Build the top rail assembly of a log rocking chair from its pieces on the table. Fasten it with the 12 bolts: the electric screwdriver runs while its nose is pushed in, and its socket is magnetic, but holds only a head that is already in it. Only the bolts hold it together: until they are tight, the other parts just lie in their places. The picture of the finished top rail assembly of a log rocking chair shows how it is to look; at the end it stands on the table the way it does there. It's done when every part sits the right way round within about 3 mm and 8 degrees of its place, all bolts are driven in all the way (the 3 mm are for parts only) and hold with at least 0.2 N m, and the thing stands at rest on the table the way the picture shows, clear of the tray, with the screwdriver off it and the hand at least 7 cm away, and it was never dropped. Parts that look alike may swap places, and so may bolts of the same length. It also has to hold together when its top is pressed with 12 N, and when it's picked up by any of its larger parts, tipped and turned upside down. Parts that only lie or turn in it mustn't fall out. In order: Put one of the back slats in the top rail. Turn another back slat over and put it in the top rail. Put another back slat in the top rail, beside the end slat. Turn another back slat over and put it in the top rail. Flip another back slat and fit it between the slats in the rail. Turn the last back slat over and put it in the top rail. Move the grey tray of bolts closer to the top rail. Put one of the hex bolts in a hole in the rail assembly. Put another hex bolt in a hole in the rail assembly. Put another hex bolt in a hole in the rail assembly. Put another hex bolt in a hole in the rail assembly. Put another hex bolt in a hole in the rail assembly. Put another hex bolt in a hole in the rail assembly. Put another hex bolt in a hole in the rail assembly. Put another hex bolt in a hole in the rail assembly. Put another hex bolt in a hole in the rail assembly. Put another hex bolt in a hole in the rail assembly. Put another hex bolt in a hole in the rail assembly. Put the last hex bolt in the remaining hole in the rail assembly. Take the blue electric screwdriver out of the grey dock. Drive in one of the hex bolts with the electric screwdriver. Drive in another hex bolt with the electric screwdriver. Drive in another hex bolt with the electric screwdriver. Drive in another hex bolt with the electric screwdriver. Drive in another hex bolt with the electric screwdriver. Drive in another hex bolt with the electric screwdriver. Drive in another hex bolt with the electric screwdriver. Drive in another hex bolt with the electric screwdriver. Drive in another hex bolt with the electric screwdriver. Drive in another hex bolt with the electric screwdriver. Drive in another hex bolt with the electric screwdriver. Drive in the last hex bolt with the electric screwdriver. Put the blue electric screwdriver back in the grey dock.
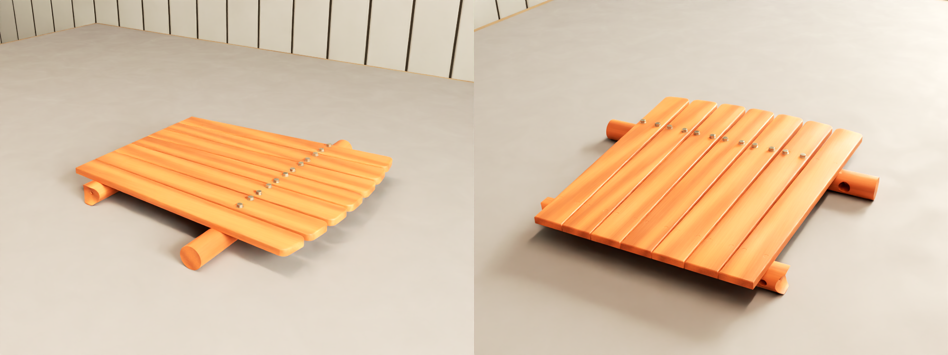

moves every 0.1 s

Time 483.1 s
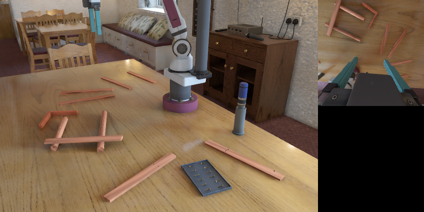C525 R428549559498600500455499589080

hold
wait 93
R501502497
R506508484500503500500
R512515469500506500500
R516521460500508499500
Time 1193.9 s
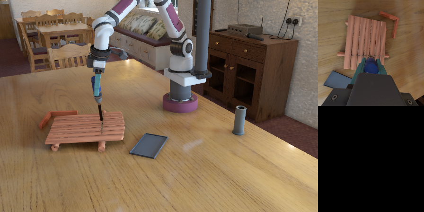C525 R438593495476596517489479597030

R495495522483500497500
R497496518487501498500
R498497509493501499500
R499499502498500500500
hold
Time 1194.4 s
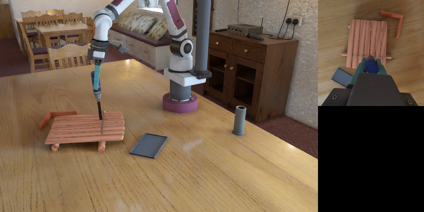C525 R436592503479598498489499599030

R501499500
hold
hold
hold
hold
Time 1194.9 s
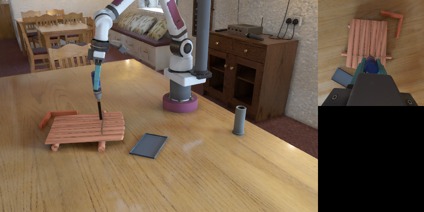C525 R437592503479598498489499599030

hold
hold
hold
hold
hold
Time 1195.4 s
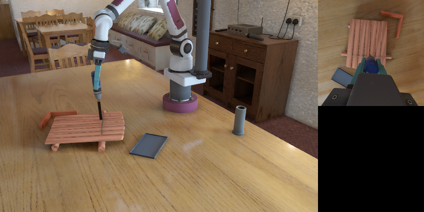C525 R437592503479598498489499599030

hold
hold
hold
hold
hold
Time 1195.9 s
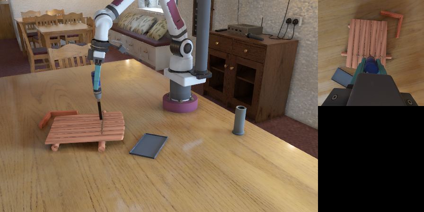C525 R437592503479598499489499599030

hold
hold
hold
hold
hold
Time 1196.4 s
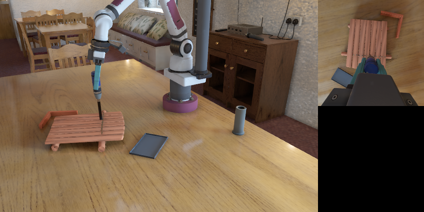C525 R437592503479598498489499599030

hold
hold
hold
hold
hold
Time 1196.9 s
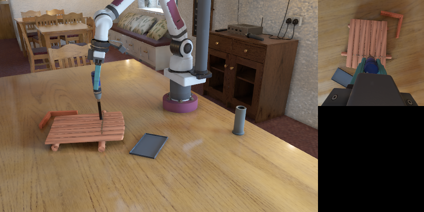C525 R437592503479598499489499599030

hold
hold
hold
hold
R501500498
R502500496
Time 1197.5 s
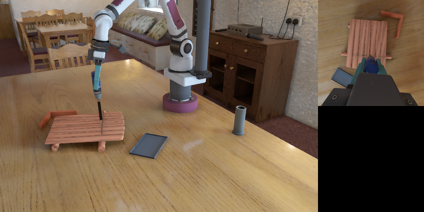C525 R437592502479598499489499599030

R503499495
R503499495
R502500495
R502501496
R501502498
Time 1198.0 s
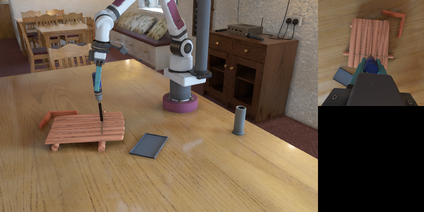C525 R438592500479598499489499599030

R500502499
R500502500
R500502500
hold
R500502500
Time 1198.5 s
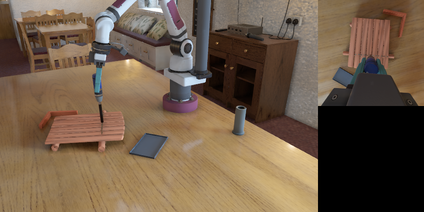C525 R438593499479598499489499599030

R500504500
R499505500
R499504500
R500505500
hold
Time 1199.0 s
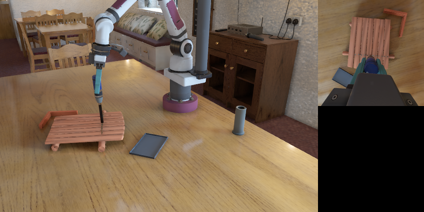C525 R438595499479598499488499599030

R500504500
hold
hold
hold
hold
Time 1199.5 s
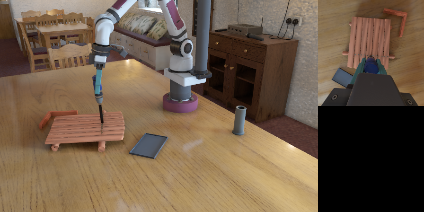C525 R438595499479598499488499599030

hold
hold
R499504500
hold
R500503500
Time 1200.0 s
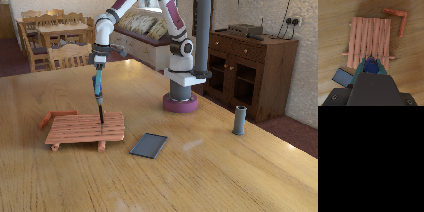C525 R438595499479598499488499599030

hold
hold
hold
R500503501
hold
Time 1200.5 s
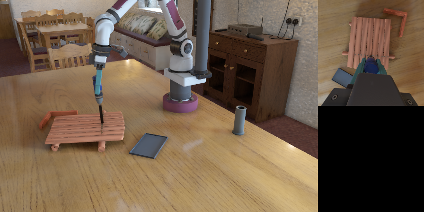C525 R438595499479598498488499599030

R500504500
hold
hold
R499503500
hold
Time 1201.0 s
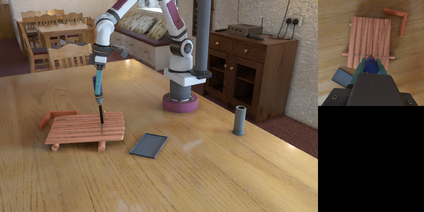C525 R438595499479598499488499599030

hold
R500504500
hold
hold
hold
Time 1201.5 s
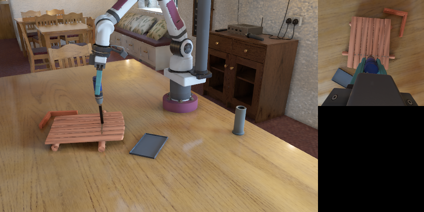C525 R438596499479598499488499599030

hold
hold
hold
hold
hold
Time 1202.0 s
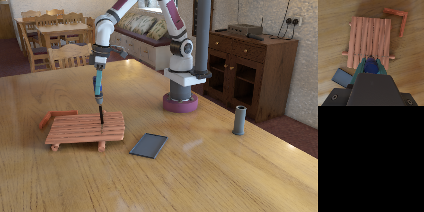C525 R438596499479598499488499599030

hold
R499504500
hold
hold
R500504500
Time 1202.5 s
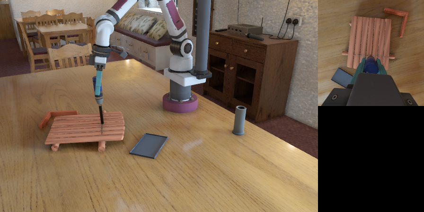C525 R438596499479598499488499599030

hold
hold
hold
R499504500
hold
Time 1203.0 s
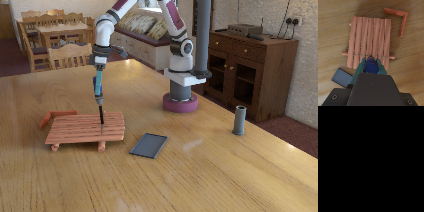C525 R438596499479598499488499599030

hold
hold
hold
hold
hold
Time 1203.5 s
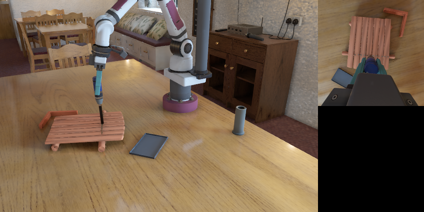C525 R438596499479598499488499599030

hold
hold
hold
hold
hold
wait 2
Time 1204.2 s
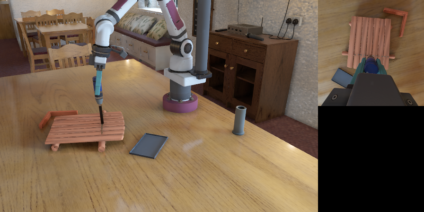C525 R438596499479598499488499599030

hold
hold
hold
hold
hold
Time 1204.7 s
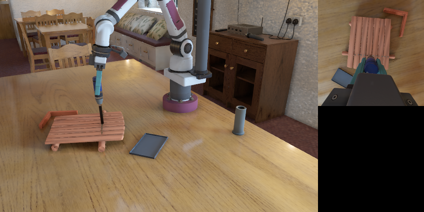C525 R438596499479598499488499599030

hold
hold
R500502500
R500501501
R500499501
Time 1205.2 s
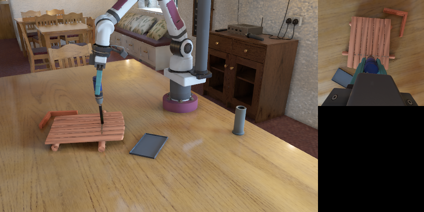C525 R438596500479598498488499599030

R499498500
R500499496503500501500
R500500491506500501500
R501501486510500502500
R502501482513500502500
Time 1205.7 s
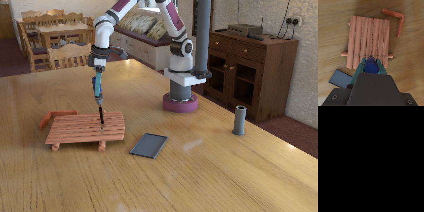C525 R439595495477597512489485598030

R502502481513500502500
R502503481511500502500
R501503483510499503500
R501503485508499502500
R501502488507499502500
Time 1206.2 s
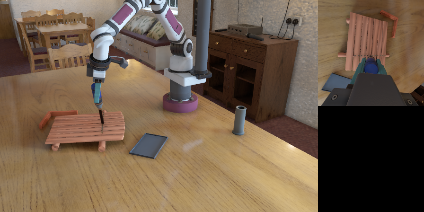C525 R440596486475591534490463592030

R501501490506499502500
R500501492504499502500
R500502494503499501500
R500500497502500500500
R500497499
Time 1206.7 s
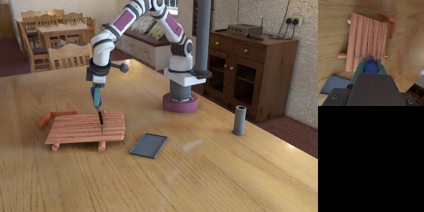C525 R440596482473588540490457590030

R500494502498500500500
R499492503497500500500
R498491508493500499500
R496491515487500498500
R495491519484500497500
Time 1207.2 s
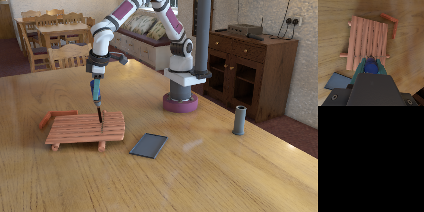C525 R439593488475593525489471595030

R496493520483500497500
R496494520483501498500
R496495521483500498500
R497497516488500498500
R499498508495500499500
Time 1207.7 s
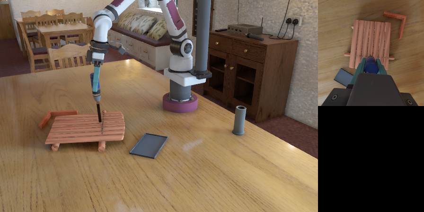C525 R437592498479598499488499599030

hold
hold
hold
hold
hold
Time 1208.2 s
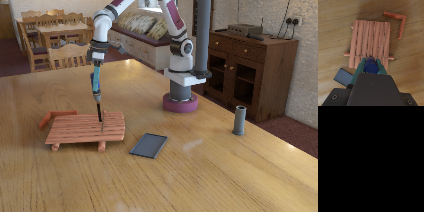C525 R437592498479598499488499599030

hold
hold
hold
hold
hold
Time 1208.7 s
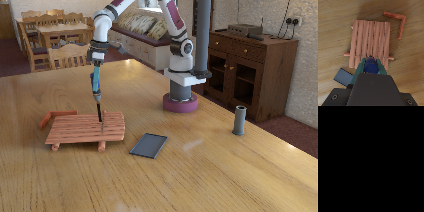C525 R437592498479598499488498599030

hold
hold
hold
hold
hold
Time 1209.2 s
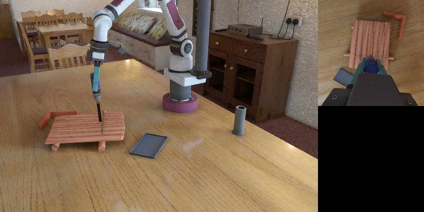C525 R437592498479598499488498599030

hold
hold
hold
hold
hold
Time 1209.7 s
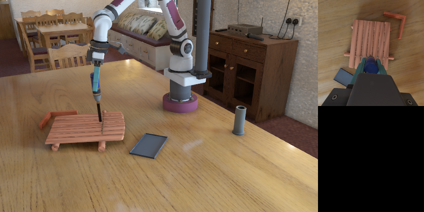C525 R437592498479598499488498599030

hold
hold
hold
hold
hold
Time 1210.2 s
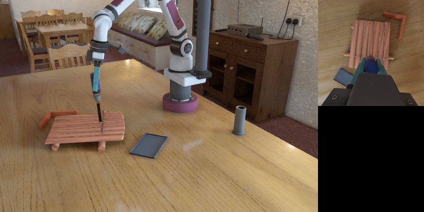C525 R437592498479598499488498599030

hold
hold
hold
hold
R501499499
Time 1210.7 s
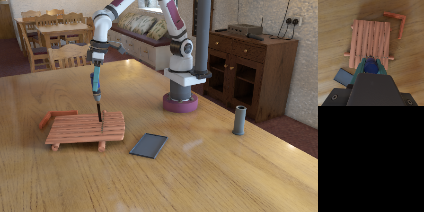C525 R437592498479598499488498599030

R502500497
R503500496
R503499495
R503499495
R503500495
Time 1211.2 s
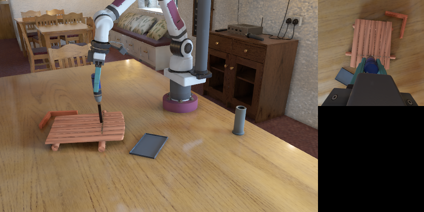C525 R438592496479598499488498599030

R503500496
R502501497
R501502499
hold
R500501500
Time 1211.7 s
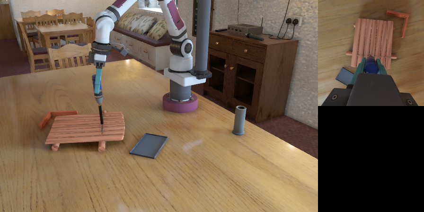C525 R439593495479598499488499599030

R500502499
R500502499
R500504500
R499506500
R500506500
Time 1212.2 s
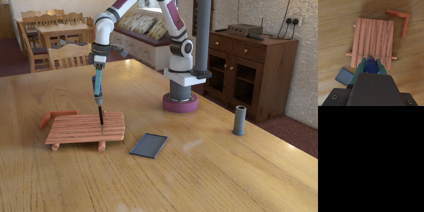C525 R439594494479598499488498599030

R500506500
hold
hold
hold
R500505500
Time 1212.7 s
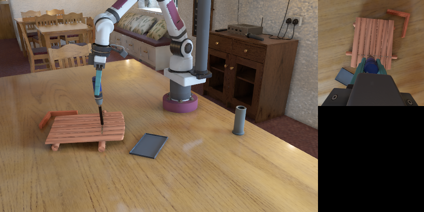C525 R439594494479598499488498599030

hold
hold
hold
hold
hold
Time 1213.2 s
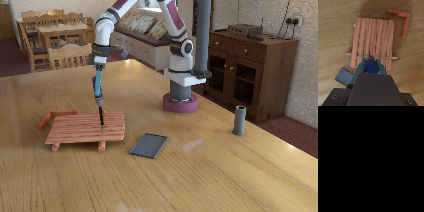C525 R439594494479598499488498599030

hold
R500505500
hold
hold
hold
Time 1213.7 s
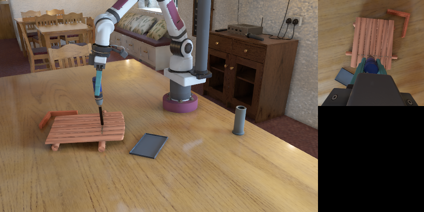C525 R439594494479598499488498599030

R500505500
hold
hold
hold
R500505501
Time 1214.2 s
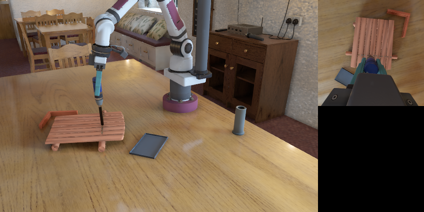C525 R439595494479598499488498599030

hold
R500505500
hold
R500504500
hold
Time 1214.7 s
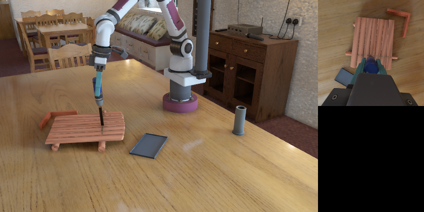C525 R439595494479598499488498599030

hold
hold
R500504500
hold
hold
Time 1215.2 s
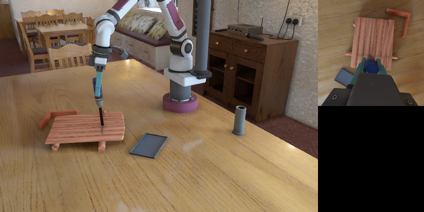C525 R439595494479598499488498599030

hold
hold
hold
hold
R500504500
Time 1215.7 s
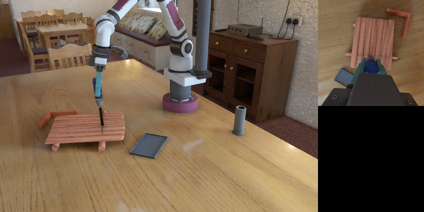C525 R439595494479598499488498599030

hold
hold
hold
hold
R499504500499501500500
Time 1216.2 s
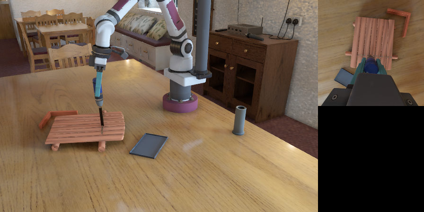C525 R439596495479598499488498599030

hold
hold
hold
hold
hold
hold
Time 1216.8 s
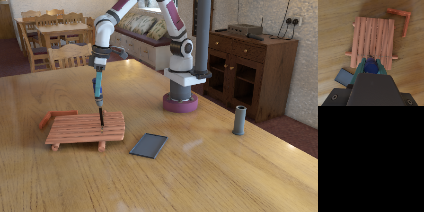C525 R439596495479598499489498599030

hold
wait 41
R500503499
R500501499
R500499500
R500499500
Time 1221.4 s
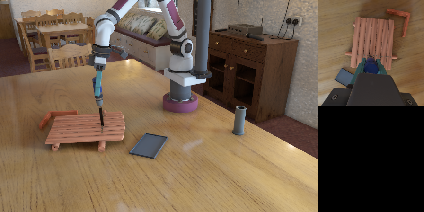C525 R439595495479598499489498599030

R500500496502500501500
R501501491506500501500
R501502485510500502500
R502503481512500502500
R502504479512499502490
